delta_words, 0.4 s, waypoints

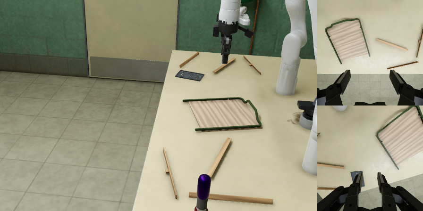R 349 592 1781, 0 100 0, -46 0 -89, 35. L 270 525 1366, 0 100 0, -12 0 -99, 85. Camera 884, 1 48 88, 100 -3 0

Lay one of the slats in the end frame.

R right 26 down 50 away 98 cw 25 L right 0
